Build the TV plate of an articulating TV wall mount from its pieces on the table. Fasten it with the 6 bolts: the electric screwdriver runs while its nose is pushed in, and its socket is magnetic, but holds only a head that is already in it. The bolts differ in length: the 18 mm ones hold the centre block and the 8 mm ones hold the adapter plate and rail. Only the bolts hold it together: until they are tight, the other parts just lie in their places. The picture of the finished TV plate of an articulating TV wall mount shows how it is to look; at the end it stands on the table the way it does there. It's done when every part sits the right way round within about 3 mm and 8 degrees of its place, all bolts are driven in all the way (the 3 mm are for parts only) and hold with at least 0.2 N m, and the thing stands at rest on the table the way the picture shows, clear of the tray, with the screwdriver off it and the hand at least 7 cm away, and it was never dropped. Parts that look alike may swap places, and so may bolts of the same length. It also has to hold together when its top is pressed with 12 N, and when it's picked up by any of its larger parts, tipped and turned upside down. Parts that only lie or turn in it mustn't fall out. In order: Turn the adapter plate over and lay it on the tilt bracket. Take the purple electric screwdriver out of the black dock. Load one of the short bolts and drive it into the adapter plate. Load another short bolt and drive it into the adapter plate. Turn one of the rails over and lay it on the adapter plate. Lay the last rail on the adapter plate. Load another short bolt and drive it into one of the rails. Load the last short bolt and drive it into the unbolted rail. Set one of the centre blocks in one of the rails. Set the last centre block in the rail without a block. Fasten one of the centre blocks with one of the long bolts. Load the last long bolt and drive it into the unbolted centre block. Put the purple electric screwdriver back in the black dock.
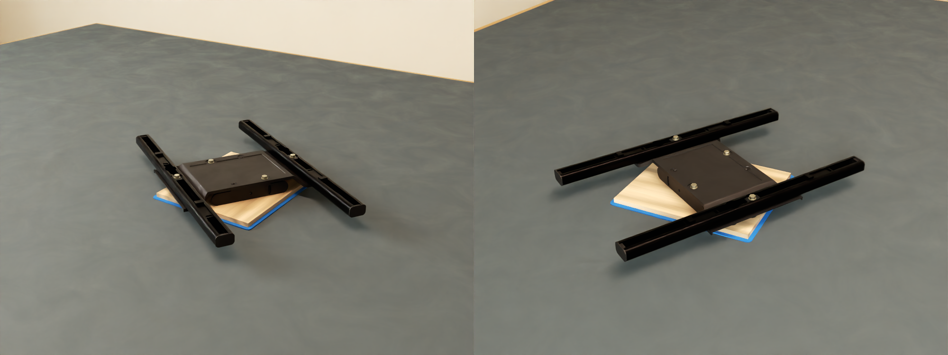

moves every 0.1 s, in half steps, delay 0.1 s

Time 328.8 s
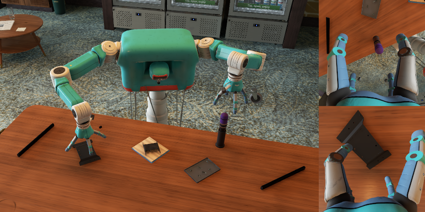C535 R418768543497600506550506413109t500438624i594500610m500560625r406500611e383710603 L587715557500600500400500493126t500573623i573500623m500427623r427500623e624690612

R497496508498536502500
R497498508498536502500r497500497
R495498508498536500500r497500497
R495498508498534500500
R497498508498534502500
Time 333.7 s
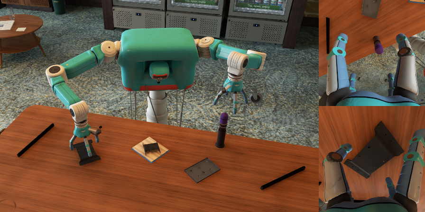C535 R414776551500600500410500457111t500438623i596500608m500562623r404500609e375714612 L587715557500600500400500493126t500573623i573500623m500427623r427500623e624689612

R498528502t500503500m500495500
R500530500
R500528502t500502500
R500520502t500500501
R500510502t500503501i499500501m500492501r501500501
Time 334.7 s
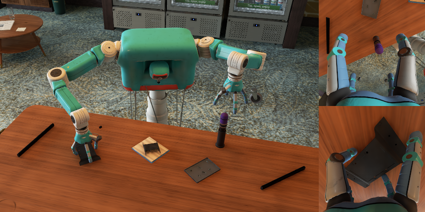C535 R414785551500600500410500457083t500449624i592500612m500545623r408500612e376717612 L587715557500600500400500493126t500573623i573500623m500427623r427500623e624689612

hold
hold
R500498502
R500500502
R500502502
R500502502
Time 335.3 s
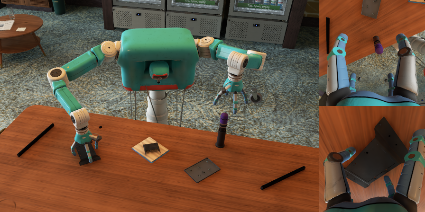C535 R414785551500600500410500457095t500446623i596500609m500554623r404500608e376718612 L587715557500600500400500493126t500573623i573500623m500427623r427500623e624689612

R500502502
R500502500
R500502500
R500502502
hold
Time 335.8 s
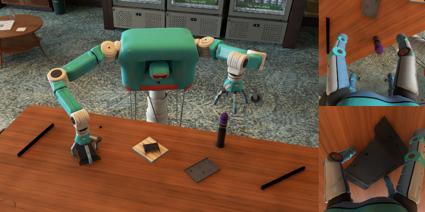C535 R414787551500600500410500457095t500446623i596500609m500554623r403500608e377718612 L587715557500600500400500493126t500573623i573500623m500427623r427500623e624689612

R500496502
hold
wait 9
R500492502
R500486502
hold
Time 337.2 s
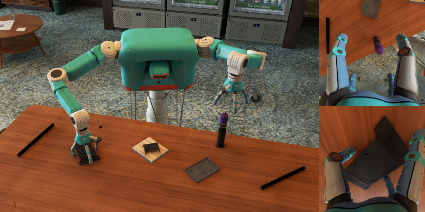C535 R414787551500600500410500457096t500446623i596500609m500555623r403500608e376718612 L587715557500600500400500493126t500573623i573500623m500427623r427500623e624689612

hold
R500496502
hold
hold
hold
hold
hold
hold
R500494502
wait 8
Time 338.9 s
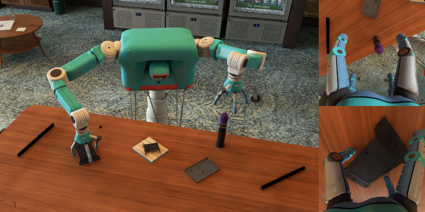C535 R414786551500600500410500457096t500446623i596500609m500555623r403500608e376718612 L587715557500600500400500493126t500573623i573500623m500427623r427500623e624689612

Rt500502501
Rt500507501m500495500
Rt500506500
Rt500503500
Rm500495500
Rm500495500
Rt500501500m500495500
Rt500503500m500495500
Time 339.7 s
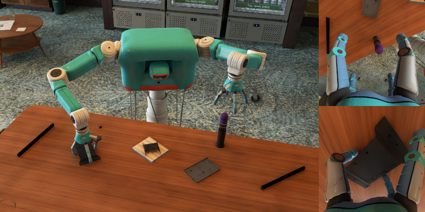C535 R414786551500600500410500457084t500451623i596500609m500548623r403500608e376718612 L587715557500600500400500493126t500573623i573500623m500427623r427500623e624689612

Rt500503500m500495500
Rt500503500m500495500
Rt500504500m500501500
Rt500502500m500496500r501500501
Rt500506499i497500503m500490498r505500504
Ri495500504m500488498
Rt500507499i495500504r505500504
Ri495500504m500489499r505500504
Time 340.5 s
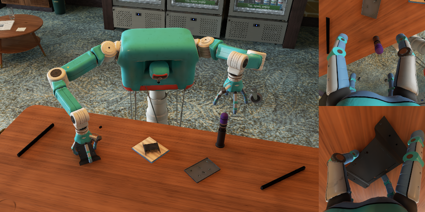C535 R414786551500600500410500457076t500454623i593500612m500543623r408500611e376718612 L587715557500600500400500493126t500573623i573500623m500427623r427500623e624689612

Ri495500504r505500504
Ri495500504r506500504
Ri494500504r506500504
Ri497500502r506500504
R500484500r506500503
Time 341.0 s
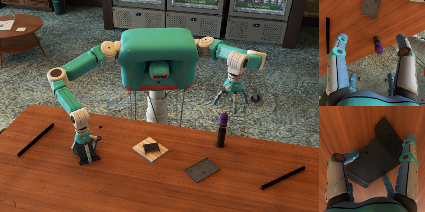C535 R414786551500600500410500457076t500455623i585500617m500543623r415500617e376718612 L587715557500600500400500493126t500573623i573500623m500427623r427500623e624689612

R502464500i498500501r505500503
R502444500r504500502
R502434502i498500501r503500502
R508434503500492500500i497500501 L500498502
R518438504500480500500i497500501
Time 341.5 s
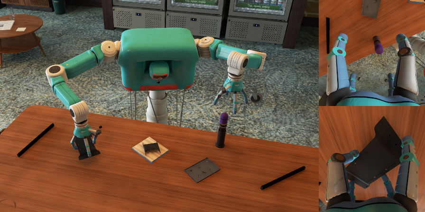C535 R414776551500600500410500457075t500455623i583500619m500543623r421500620e375713612 L587715557500600500400500493126t500573623i573500623m500427623r427500623e624689612

R528456505500472500500i497500502
R534474503500466500500i497500502r500500499
R536488504500464500500
R536494504500464500500i499500500
R536496506500464500500
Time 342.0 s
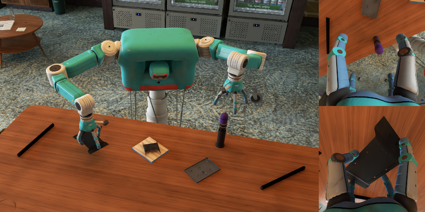C535 R423767552500600500427500432075t500455623i578500621m500543623r423500621e377710609 L587715556500600500400500493126t500573623i573500623m500427623r427500623e624689612

R536496504500464500500i499500500
R536496504500464500500r501500501
R536496504500464500500
R534496505500464500500
R536496506500464498500
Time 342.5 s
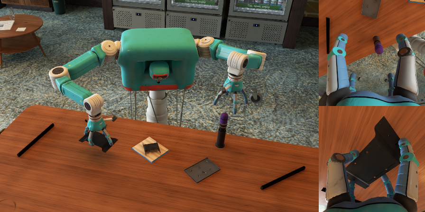C535 R432767552500600500454500411075t500455623i577500621m500543623r423500621e381712605 L587715557500600500400500493126t500573623i573500623m500427623r427500623e624689612

R536496504500464498500e516498485
R536496504500464500500
R536496506500464500500
R536496506500464500500
R536498506498464500500
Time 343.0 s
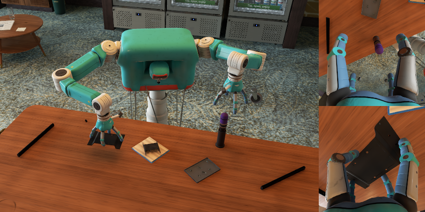C535 R442767553500600501487501401075t500455623i577500621m500543623r423500621e386712601 L587715557500600500400500493126t500573623i573500623m500427623r427500623e624689612

R536496504498466500500
R536496504500464500500
R536496504500464500500
R534496503500464500500
R534496503500464500500
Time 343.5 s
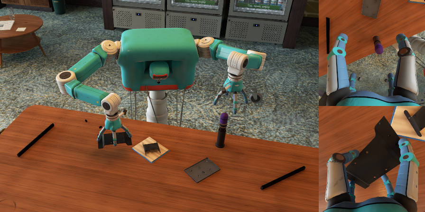C535 R452767554500600500521500402075t500455623i577500621m500543623r423500621e392713597 L587715557500600500400500493126t500573623i573500623m500427623r427500623e624689612

R534496503500464500500
R536496504500464500500
R536496506500464500500
R534496505500466500500
R536496504500466500500
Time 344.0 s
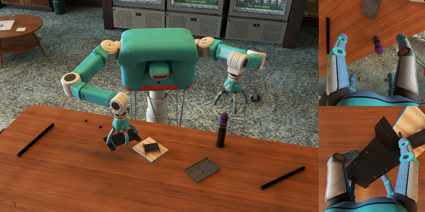C535 R461767555500600500553500415075t500455623i577500621m500543623r423500621e399714593 L587715557500600500400500493126t500573623i573500623m500427623r427500623e624689612

R536496504500464500500
R536496506500464500500
R536496506498464500500e525494488
R536496504498464500500
R536494504500464500500
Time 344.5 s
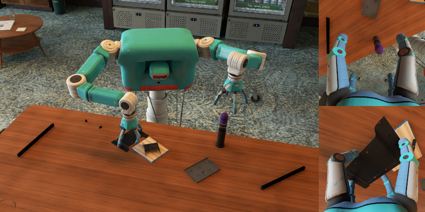C535 R471767555500600500579500438075t500455623i577500621m500543623r423500621e406714589 L587715557500600500400500493126t500573623i573500623m500427623r427500623e624689612

R534496503500464500500
R536496506500464500500
R536496506500464500500
R536496504500464500500
R534498503500466500500
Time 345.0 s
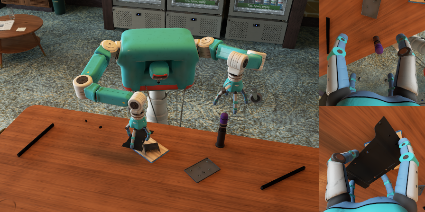C535 R481767556500600500595501468075t500455623i577500621m500543623r423500621e415713586 L587715557500600500400500493126t500573623i573500623m500427623r427500623e624689612

R534496503500464500500
R536496504500464500500
R536496504500464500500
R536500506500464498500
R534504505498466498500
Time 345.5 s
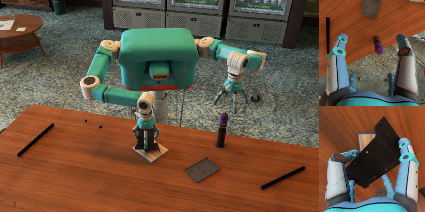C535 R490767557500600501600500502075t500455623i577500621m500543623r423500621e423713585 L587715557500600500400500493126t500573623i573500623m500427623r427500623e624689612

R528520505498472500500
R518542502500480500500
R508550501500490500500
R502544502
R500528504
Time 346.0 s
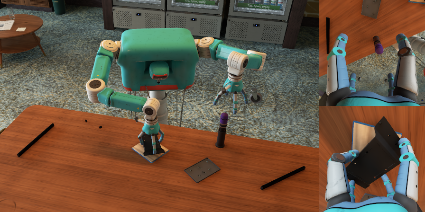C535 R496776557500600501598500522075t500455623i577500621m500543623r423500621e429717585 L587715556500600500400500493126t500573623i573500623m500427623r427500623e624689612

hold
R500498502
hold
hold
hold
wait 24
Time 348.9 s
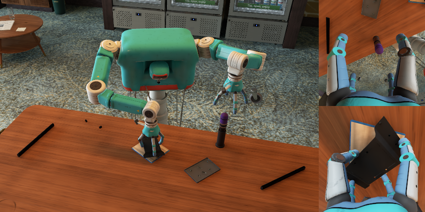C535 R496779557500600500598500521075t500455623i577500621m500543623r423500621e429720585 L587715557500600500400500493126t500573623i573500623m500427623r427500623e624689612

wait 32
R500500502
R502508504502498500500e504500500
R503512506504498500500
R502506504
hold
hold
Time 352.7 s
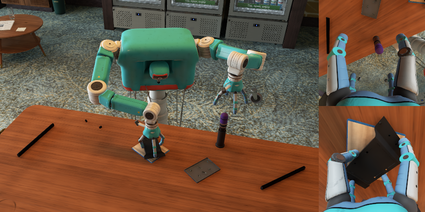C535 R496782558500600502597500522075t500455623i577500621m500543623r423500621e430720585 L587715557500600500400500493126t500573623i573500623m500427623r427500623e624689612

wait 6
R500498502
R502502502
R502502502
R500502502
R500502502
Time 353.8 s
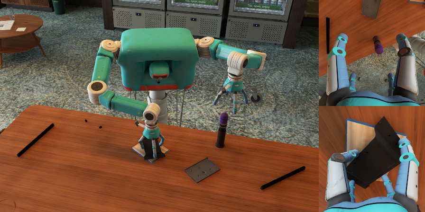C535 R496783558500600502598500522075t500454623i577500621m500543623r423500621e431721585 L587715557500600500400500493126t500573623i573500623m500427623r427500623e624689612

R500496502
hold
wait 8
R500496500
hold
R500498498t500508499
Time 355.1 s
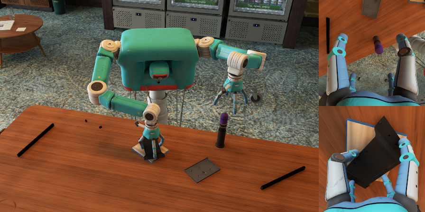C535 R496783558500600502598500522075t500454623i577500621m500543623r423500621e431721585 L587715557500600500400500493126t500573623i573500623m500427623r427500623e624689612

R502498500
R502498502
R502500502
R502500504
R502498504
R500498504m500491499
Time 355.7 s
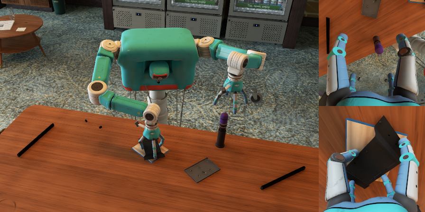C535 R496783558500600502598500522075t500454623i577500621m500542623r423500621e431721585 L587715557500600500400500493126t500573623i573500623m500427623r427500623e624689612

hold
R498498502
hold
hold
R500498500
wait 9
Re503548514
hold
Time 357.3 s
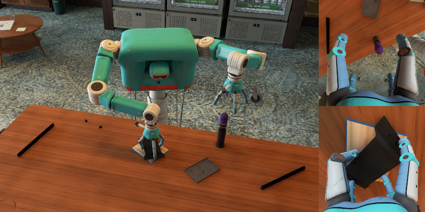C535 R496783558500600502597500522075t500454623i577500621m500543623r423500621e431721585 L587715557500600500400500493126t500573623i573500623m500427623r427500623e624689612

R500498502
Rt500506500m500492499
Rt500502500m500497500
Rt500499500m500501500
Rt500498500m500502500
Rt500497500m500503500
Rt500496500m500504500
Rt500491500i509500495m500512500r491500495
